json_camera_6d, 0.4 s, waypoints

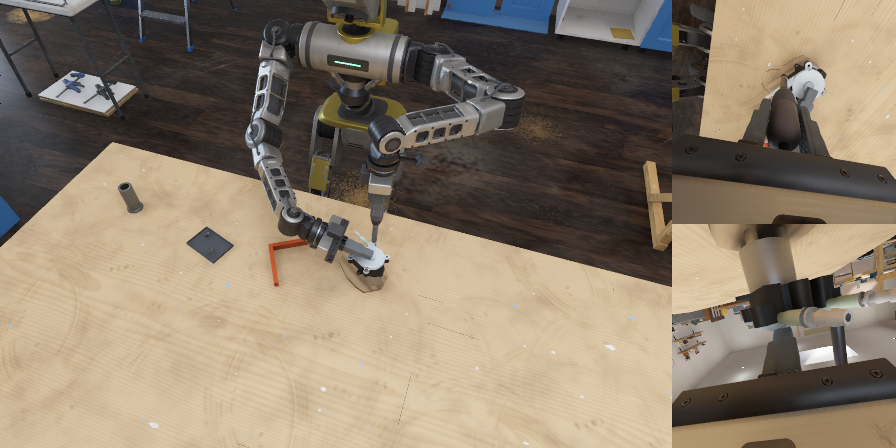R 79 74 1102, 92 39 -2, 32 -72 61, 0. L 100 -44 1047, 0 65 76, -16 75 -64, 32. Base. Camera 1002, -1 -65 -76
{"right": {"position": [0.079, 0.074, 1.102], "rotation": [-0.227, 0.566, 0.792, 0.323, -0.724, 0.610], "gripper": 0.000}, "left": {"position": [0.100, -0.044, 1.047], "rotation": [0.986, 0.127, -0.104, -0.164, 0.753, -0.637], "gripper": 0.032}, "base": [0.000, 0.000, 0.000]}

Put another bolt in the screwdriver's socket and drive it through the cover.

{"right": {"position": [0.078, 0.079, 1.106], "rotation": [-0.239, 0.558, 0.795, 0.324, -0.726, 0.607], "gripper": 0.000}, "left": {"position": [0.100, -0.038, 1.051], "rotation": [0.986, 0.127, -0.105, -0.165, 0.751, -0.639], "gripper": 0.022}, "base": [0.000, 0.000, 0.000]}
